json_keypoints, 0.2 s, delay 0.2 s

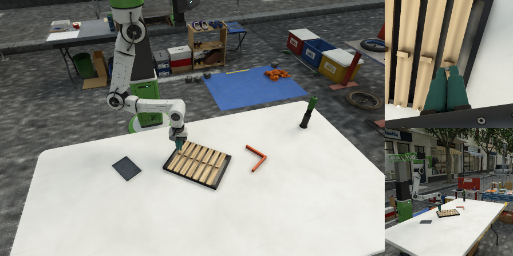R 574 126 72, 11 -4 -99, -29 -96 0, 6. Base. Camera 1449 8 1032, -71 16 -68, 24 97 -3
{"arm": {"points": [560.4, 130.5, 190.8, 577.6, 138.6, 71.6, 570.0, 113.7, 71.7]}, "base": [0.0, 0.0, 0.000]}

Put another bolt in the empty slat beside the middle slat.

{"arm": {"points": [532.3, 239.8, 186.1, 576.5, 228.6, 74.6, 567.2, 210.7, 74.6]}}
